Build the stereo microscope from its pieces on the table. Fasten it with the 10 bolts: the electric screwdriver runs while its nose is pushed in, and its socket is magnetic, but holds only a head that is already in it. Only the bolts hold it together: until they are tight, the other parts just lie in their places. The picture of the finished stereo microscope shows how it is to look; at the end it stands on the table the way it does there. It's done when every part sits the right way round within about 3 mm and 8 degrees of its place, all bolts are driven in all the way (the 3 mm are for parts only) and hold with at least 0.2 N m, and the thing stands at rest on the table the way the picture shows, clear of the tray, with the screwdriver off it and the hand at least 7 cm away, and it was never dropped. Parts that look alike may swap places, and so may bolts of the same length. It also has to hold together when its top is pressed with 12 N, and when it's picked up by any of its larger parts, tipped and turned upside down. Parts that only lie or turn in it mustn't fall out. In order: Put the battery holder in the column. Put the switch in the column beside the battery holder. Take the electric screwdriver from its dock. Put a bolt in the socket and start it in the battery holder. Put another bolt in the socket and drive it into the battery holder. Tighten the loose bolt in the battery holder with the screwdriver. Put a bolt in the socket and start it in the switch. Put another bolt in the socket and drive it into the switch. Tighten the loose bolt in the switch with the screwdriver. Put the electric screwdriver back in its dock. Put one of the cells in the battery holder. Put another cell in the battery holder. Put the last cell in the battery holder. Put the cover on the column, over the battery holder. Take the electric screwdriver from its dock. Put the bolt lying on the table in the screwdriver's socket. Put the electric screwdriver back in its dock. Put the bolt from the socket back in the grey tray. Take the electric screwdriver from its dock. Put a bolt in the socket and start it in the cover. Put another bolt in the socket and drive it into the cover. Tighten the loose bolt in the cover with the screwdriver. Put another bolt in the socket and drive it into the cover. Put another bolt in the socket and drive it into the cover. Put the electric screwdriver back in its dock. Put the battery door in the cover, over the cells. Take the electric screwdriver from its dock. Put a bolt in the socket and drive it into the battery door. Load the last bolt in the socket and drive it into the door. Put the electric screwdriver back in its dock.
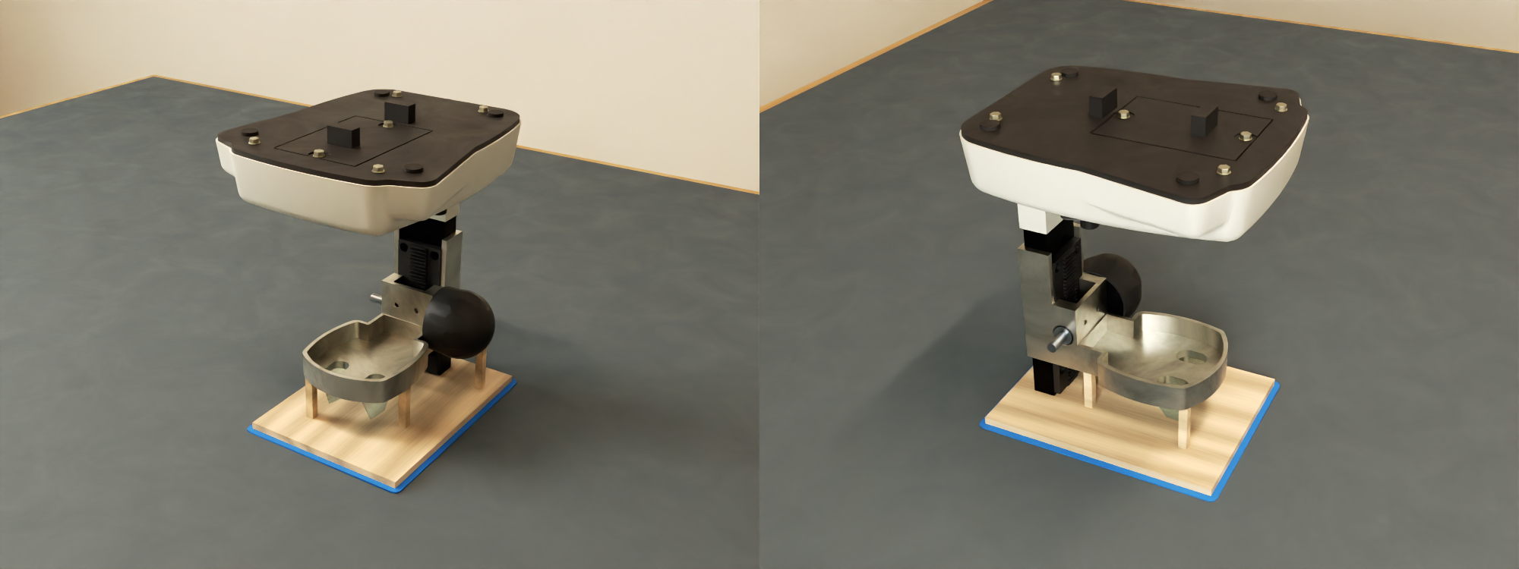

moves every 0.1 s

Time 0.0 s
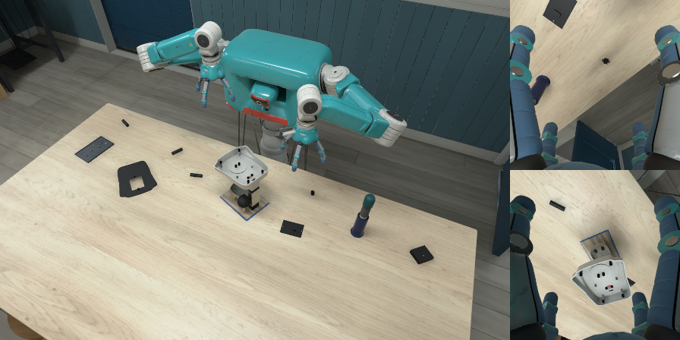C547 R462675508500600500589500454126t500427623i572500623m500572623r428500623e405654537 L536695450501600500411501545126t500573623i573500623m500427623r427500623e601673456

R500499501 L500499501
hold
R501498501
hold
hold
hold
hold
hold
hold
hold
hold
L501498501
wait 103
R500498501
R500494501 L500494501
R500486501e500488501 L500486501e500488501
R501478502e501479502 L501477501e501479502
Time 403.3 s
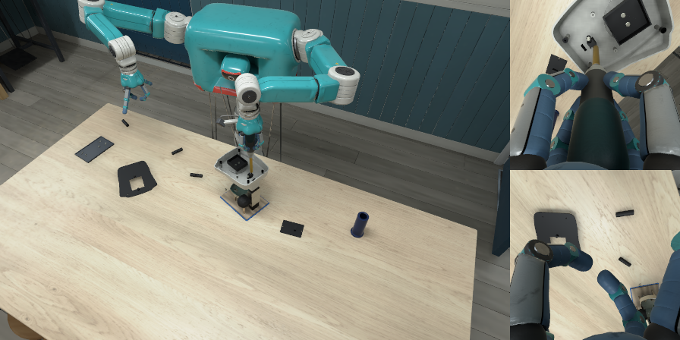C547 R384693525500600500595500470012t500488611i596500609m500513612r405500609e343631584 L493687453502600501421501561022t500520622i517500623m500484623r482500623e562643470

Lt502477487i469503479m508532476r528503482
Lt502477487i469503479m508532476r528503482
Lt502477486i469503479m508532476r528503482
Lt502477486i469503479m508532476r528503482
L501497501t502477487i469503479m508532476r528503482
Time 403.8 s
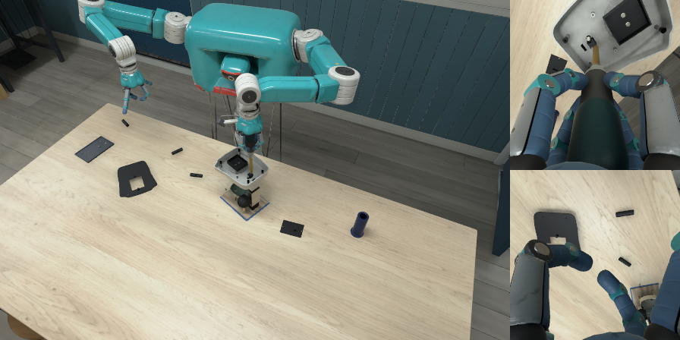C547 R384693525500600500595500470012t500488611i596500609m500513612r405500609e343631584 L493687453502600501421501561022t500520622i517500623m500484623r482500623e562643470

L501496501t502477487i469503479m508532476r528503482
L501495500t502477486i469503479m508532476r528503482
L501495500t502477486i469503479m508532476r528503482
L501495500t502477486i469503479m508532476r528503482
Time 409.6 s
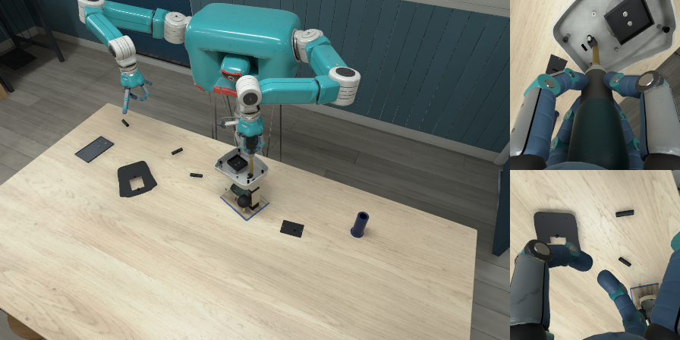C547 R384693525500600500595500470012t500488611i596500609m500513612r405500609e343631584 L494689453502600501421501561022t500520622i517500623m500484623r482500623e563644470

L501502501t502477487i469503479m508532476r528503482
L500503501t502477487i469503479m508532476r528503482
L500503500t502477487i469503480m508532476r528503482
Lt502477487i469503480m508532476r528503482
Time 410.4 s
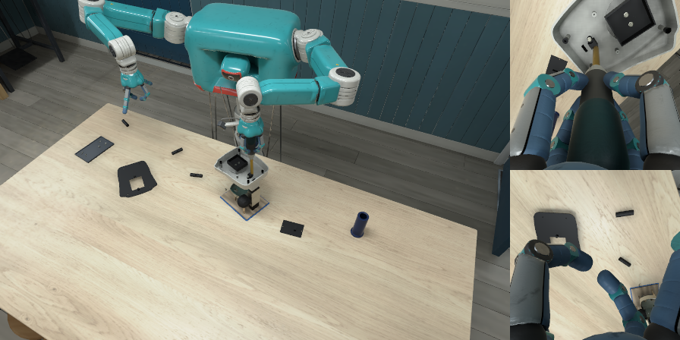C547 R384693526500600500595500470012t500488611i596500609m500513612r405500609e343631584 L494690453502600500421501561022t500520622i517500622m500484623r482500623e563644470

L501503501t502477487i470503480m508532476r528503482
L501504501t502477486i469503479m508532476r528503482
Lt502477486i469503479m508532476r528503482
Lt502477487i470503480m508532477r528504483
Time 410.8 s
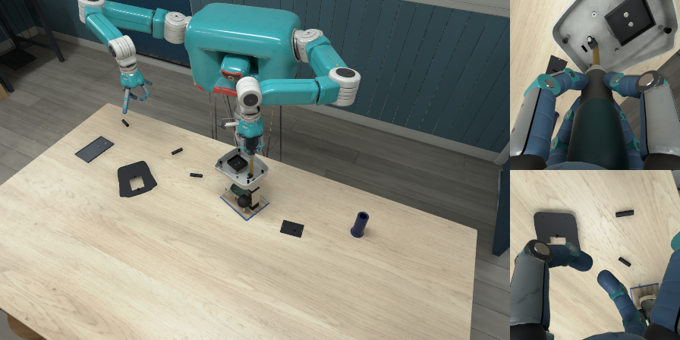C547 R384693526500600500595500470012t500488611i596500609m500513612r405500609e343631584 L494690453501600500421501561022t500520622i517500622m500484623r482500623e563644470

L500504501t502477487i470503480m508532476r528503482
Lt502477487i469503479m508532476r528503482
L501504501t502477487i469503479m508532476r528503482
L501504500t502477487i469503480m508532477r528504483
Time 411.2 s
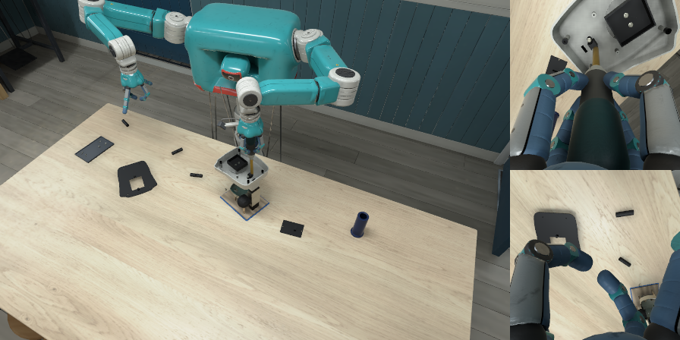C547 R384693526500600500595500470012t500488611i596500609m500513612r405500609e343631584 L493690453502600500421501561022t500520622i517500622m500484622r482500623e563644470

Lt502477487i470503480m508532476r528504482
L501505501t502477487i470503480m508532477r528504483
Lt502477486i469503479m508532476r528504482
L501504501t502477487i469503480m508532477r528504483
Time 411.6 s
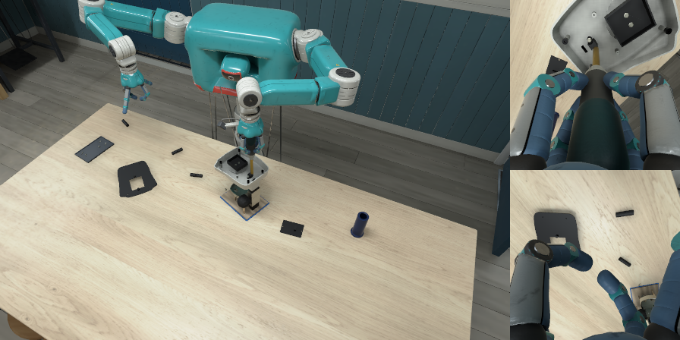C547 R384693526500600500595500470012t500488611i596500609m500513612r405500609e343631584 L493690453501600500421501561022t500520622i517500622m500484623r482500623e563644470

Lt502477487i470503480m508532477r528504483
Lt502477487i470503480m508532476r528504482
L501505501t502477486i469503479m508532476r528504482
Lt502477486i469503479m508532476r528504482
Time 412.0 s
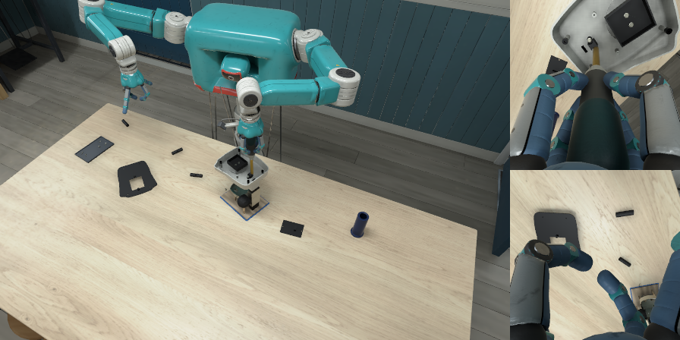C547 R384693526500600500595500470012t500488611i596500609m500513612r405500609e343631584 L493690453501600500421501561022t500520622i517500622m500484622r482500623e563645470

Lt502477487i470503480m508532477r528504483
L501504500t502477487i470503480m508532476r528504483
Lt502477487i470503480m508532477r528504483
Lt502477486i469503479m508532476r528504482
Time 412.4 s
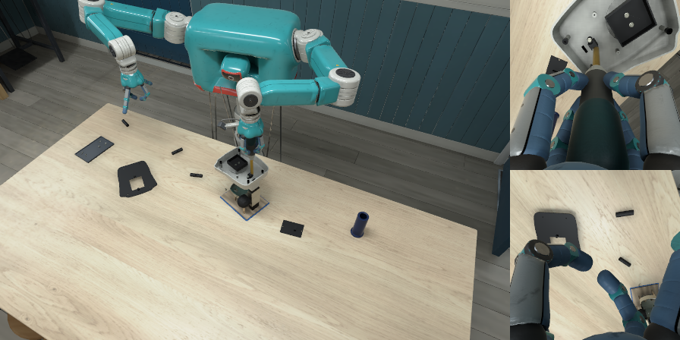C547 R384693526500600500595500470012t500488611i596500609m500513612r405500609e343631584 L494690453501600500421501561022t500520622i517500622m500484623r482500623e563645470

L501505501t502477486i469503479m508532476r528504482
Lt502477487i469503480m508532477r528504483
Lt502477487i470503480m508532476r528504483
Lt502477487i470503480m508532477r528504483
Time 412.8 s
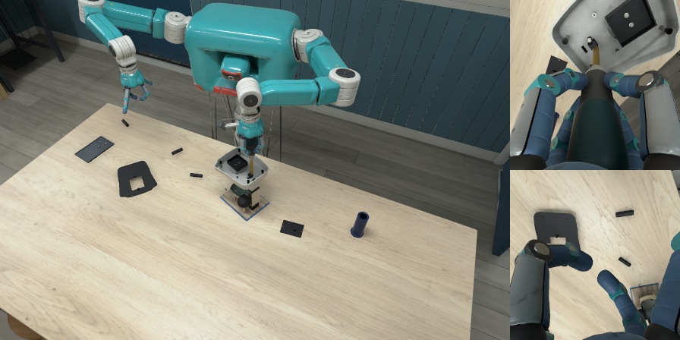C547 R384693526500600500595500470012t500488611i596500609m500513612r405500609e343631584 L494691453501600500421501561022t500520622i517500622m500484622r482500623e563645470

Lt502477487i469503480m508532477r528504483
Lt502477487i469503480m508532477r528504483
Lt502477487i469503480m508532477r528504483
Lt502477487i470503480m508532477r528504483
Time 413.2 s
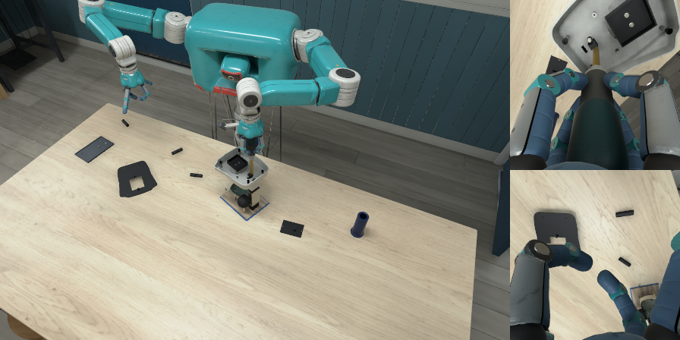C547 R384693526500600500595500470012t500488611i596500609m500513612r405500609e343631584 L494691453501600500421501561022t500520622i517500623m500484623r482500623e563645470

L501505501t502477487i470503480m508532477r528504483
Lt502477487i469503480m508532477r528504483
Lt502477487i469503480m508532477r528504483
Lt502477487i469503480m508532477r528504483
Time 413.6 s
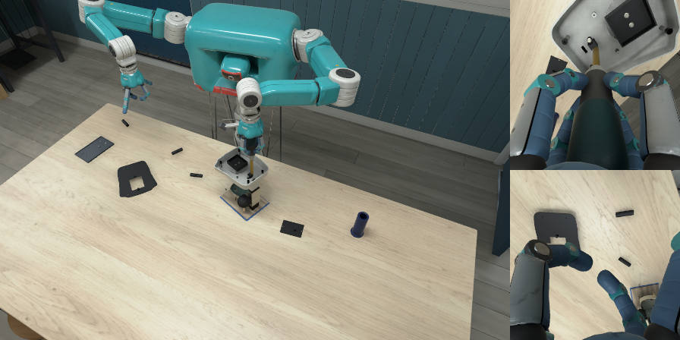C547 R384693526500600500595500470012t500488611i596500609m500513612r405500609e343631584 L494691453501600500421501561022t500520622i517500623m500484623r482500623e563645470

Lt502477487i470503480m508532477r528504483
Lt502477487i470503480m508532477r528504483
Lt502477486i469503479m508532476r528504482
R500499500 Lt502477487i469503480m508531477r528504483
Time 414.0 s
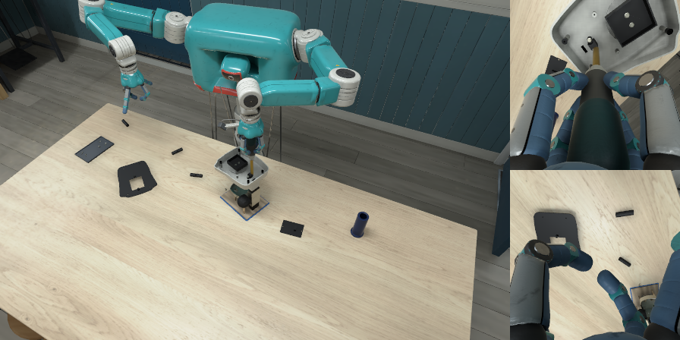C547 R384693526500600500595500470012t500488611i596500609m500513612r405500609e343631584 L494691453501600500420501560022t500520622i517500622m500484622r482500623e563645470

L500505500t502477487i470503481m508531477r528504483
Lt502477487i470503481m508531477r528504483
L501505501t502477487i470503480m508531477r528504483
Lt502477487i470503480m508531477r528504483
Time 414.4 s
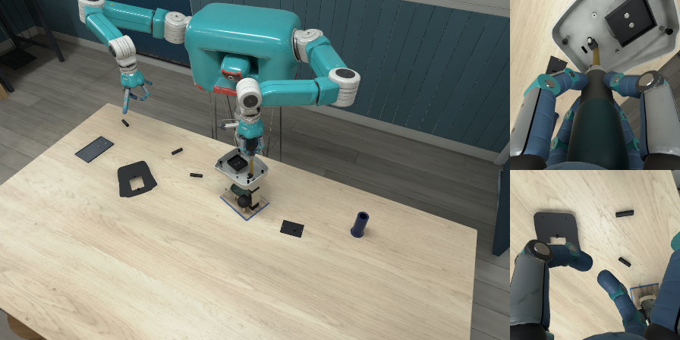C547 R384693526500600500595500470012t500488611i596500609m500513612r405500609e343631584 L493691453501600500421501561022t500520622i517500622m500484622r482500623e563645470

Lt502477487i470503480m508531477r528504483
Lt502477487i470503480m508531477r528504483
Lt502477487i470503480m508531477r528504483
Lt502477487i470503480m508531477r528504483e498517499
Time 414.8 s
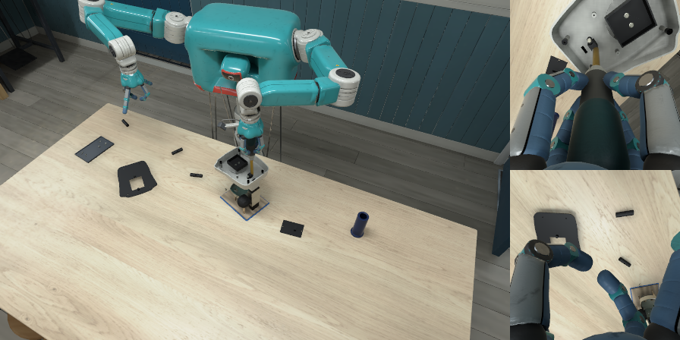C547 R384693526500600500595500470012t500488611i596500609m500513612r405500609e343631584 L493691453501600500421501561022t500520622i517500622m500484622r482500623e563645470

Re500500500 Lt502477487i470503480m508531477r528504483
Lt502477487i470503481m508531477r528504483e499509499
Li469500478m500532477r534500477
hold
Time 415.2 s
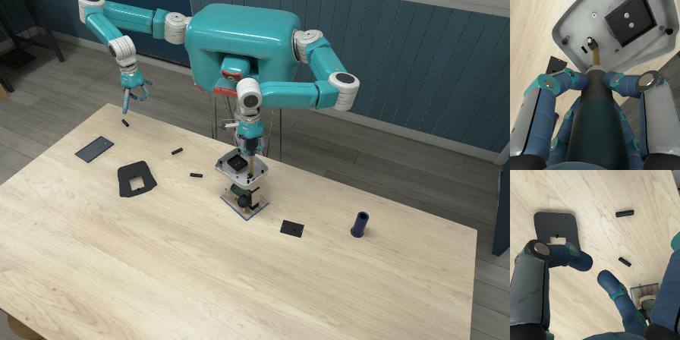C547 R384693526500600500595500470012t500488611i596500609m500513612r405500609e343631585 L494691453501600500421501561022t500520622i517500622m500484622r482500623e563648470

Lr533500477
hold
L501503500
L501500500
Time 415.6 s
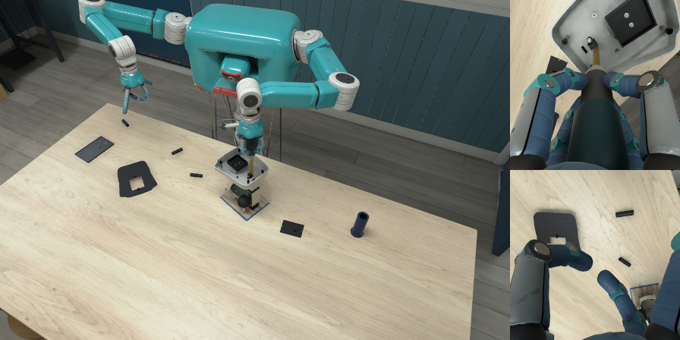C547 R384693526500600500595500470012t500488611i596500609m500513612r405500609e343631585 L494691453501600500421501561022t500520622i517500622m500484622r482500623e563648470

L501496500
L502493499
L501488499
L499482498m500533476
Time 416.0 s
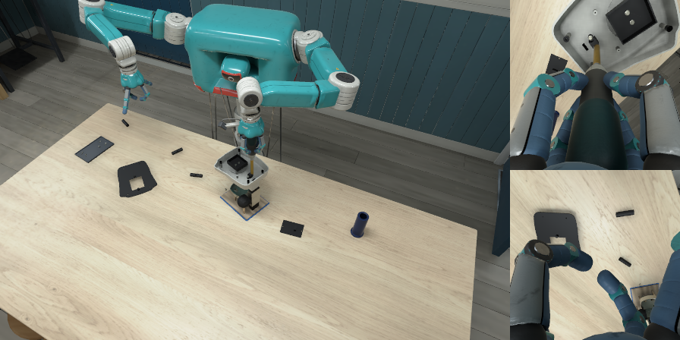C547 R384693525500600500595500470012t500488611i596500609m500513612r405500609e343631585 L494690453502600501421501561022t500520622i517500622m500484623r482500623e563647470

L493484496
L488492494t500477486
L490501495
L496505498
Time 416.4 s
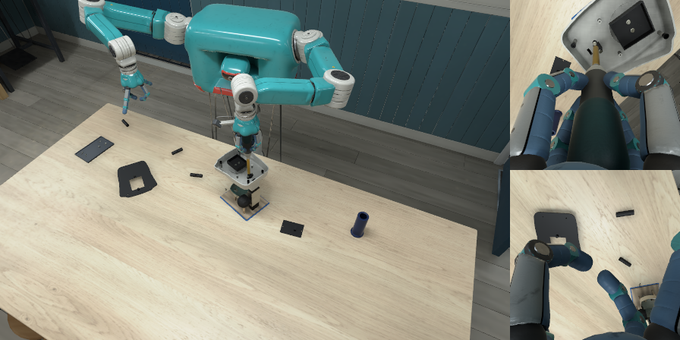C547 R384693525500600500595500470012t500488611i596500609m500513612r405500609e343631585 L491685450502600501421501561022t500520622i517500622m500484623r482500623e558646469

L500504501
hold
hold
hold
hold
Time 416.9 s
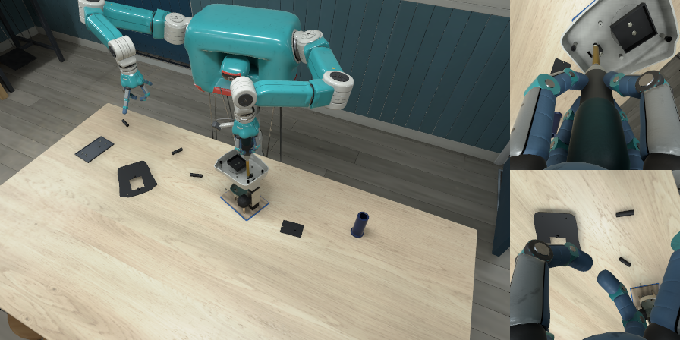C547 R384693525500600500595500470012t500488611i596500609m500513612r405500609e343631585 L490688450502600501421501561022t500520622i517500622m500484623r482500623e558647469

hold
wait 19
L500498501
L500500500
L500501500
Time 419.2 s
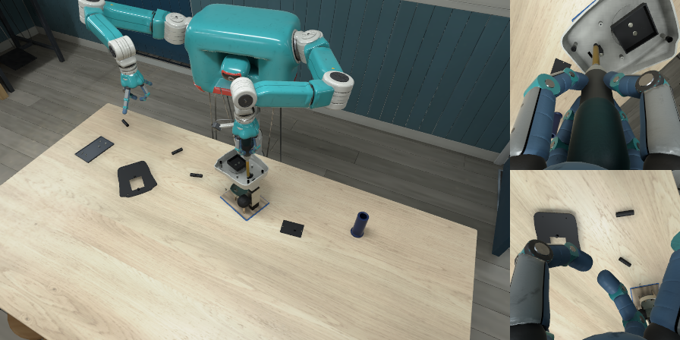C547 R384693525500600500595500470012t500488611i596500609m500513612r405500609e343631585 L490688450502600501421501561022t500520622i517500622m500484623r482500623e558647469

L500500501
Lm500533475
hold
hold
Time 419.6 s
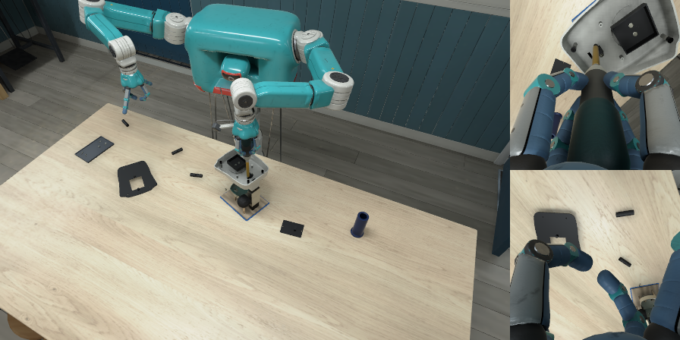C547 R384693525500600500595500470012t500488611i596500609m500513612r405500609e343631585 L490689450502600501421501561022t500520622i517500622m500484623r482500623e558647469

hold
hold
L501500501
L501502501
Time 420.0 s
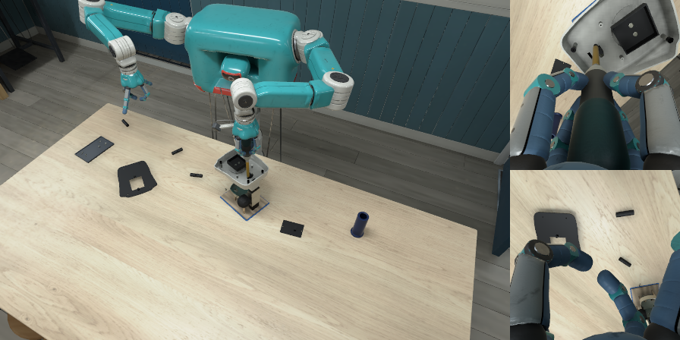C547 R384693526500600500595500470012t500488611i596500609m500513612r405500609e343631585 L490689450502600500421501561022t500520622i517500622m500484622r482500623e558647469

L501503501
L500503501
L500503501
L500503501
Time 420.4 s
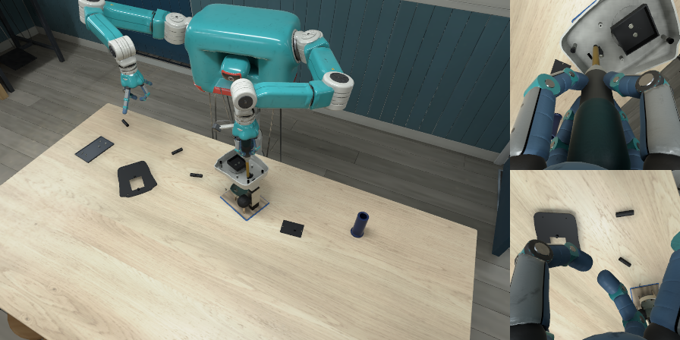C547 R384693526500600500595500470012t500488611i596500609m500513612r405500609e343631585 L490689450502600500421501561022t500520622i517500622m500484622r482500623e558648469

L501504500t500477487
hold
L501503501
hold
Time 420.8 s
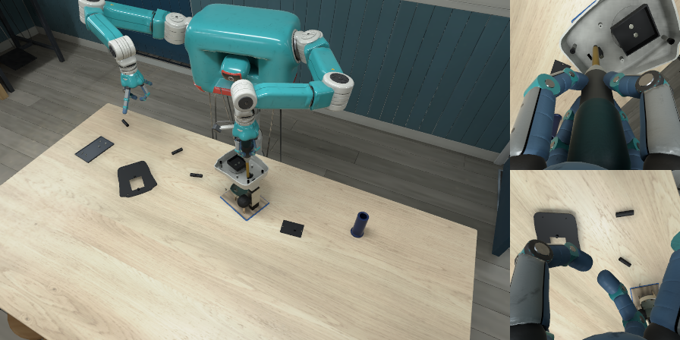C547 R384693526500600500595500470012t500488611i596500609m500513612r405500609e343631585 L490690450501600500421501561022t500520622i517500622m500484622r482500623e558648469

L501503500
L501504500
hold
hold
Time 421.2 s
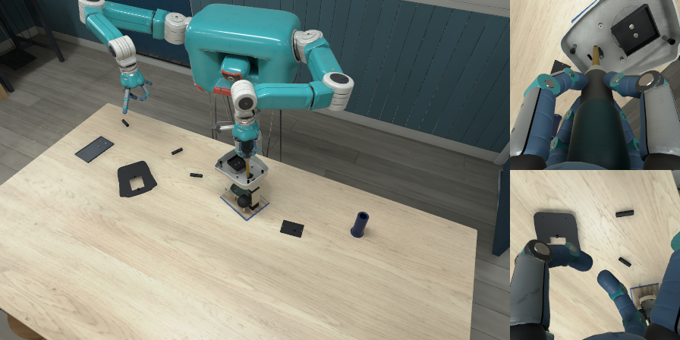C547 R384693526500600500595500470012t500488611i596500609m500513612r405500609e343631585 L490690450501600500421501561022t500520622i517500622m500484622r482500623e558648469

hold
L501504501
hold
L501504500
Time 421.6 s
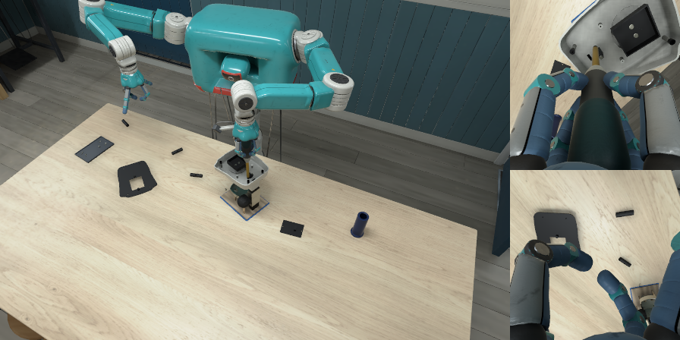C547 R384693526500600500595500470012t500488611i596500609m500513612r405500609e343631585 L490691450501600500421501561022t500520622i517500622m500484622r482500623e558648469

hold
hold
L501504501
hold
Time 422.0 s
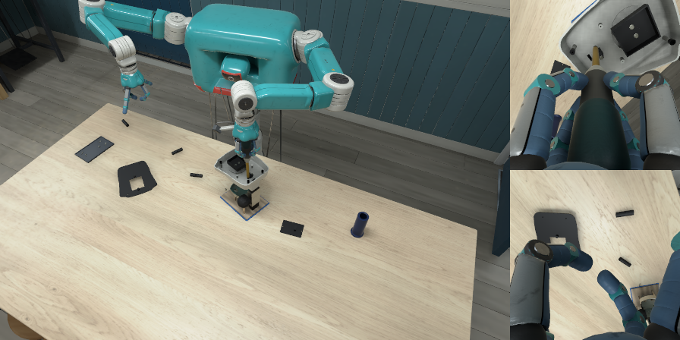C547 R384693526500600500595500470012t500488611i596500609m500513612r405500609e343631585 L490691450501600500421501561022t500520622i517500622m500484622r482500623e558648469

L501504500
hold
hold
L501505501
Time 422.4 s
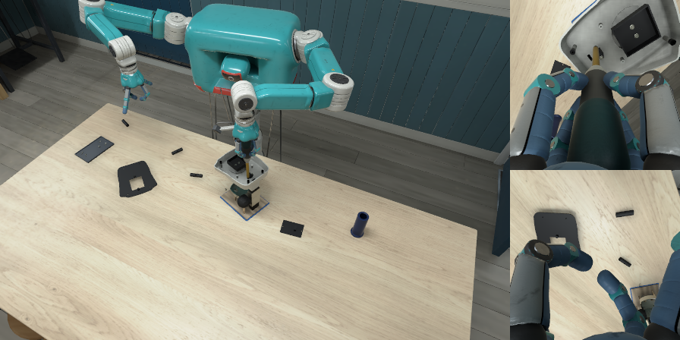C547 R384693526500600500595500470012t500488611i596500609m500513612r405500609e343631585 L490691450501600500421501561022t500520622i517500622m500484622r482500623e558648469

hold
Li470500479
hold
hold
